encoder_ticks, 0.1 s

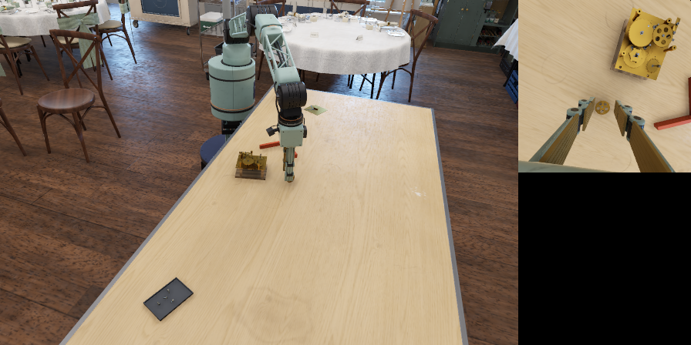R joints 82 68 44 4 72 99, 188 -1034 52, 5 9 -100, 5 99 9, 51. Torso joints 57. Base. Camera -55 -2136 867, 9 80 -59, 100 -10 2
2986,2825,2545,2095,2871,3177,51,57,0,0,2048

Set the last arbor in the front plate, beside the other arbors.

2987,2868,2461,2096,2940,3089,49,57,0,0,2048
